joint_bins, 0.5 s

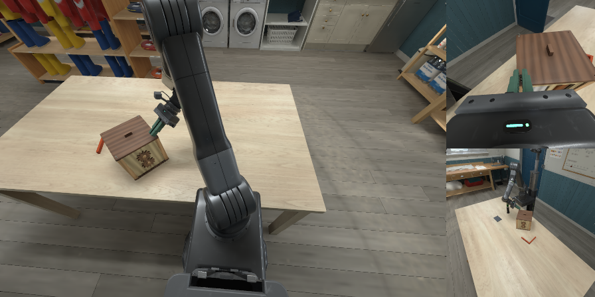R joints -29 44 84 56 82 49, 361 339 210, -61 60 -52, 70 71 1, 6. Torso joints 470. Base. Camera -95 6 742, 59 4 -81, 7 -100 0

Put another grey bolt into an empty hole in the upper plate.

127 129 128 129 127 128 1 128 128 128 128
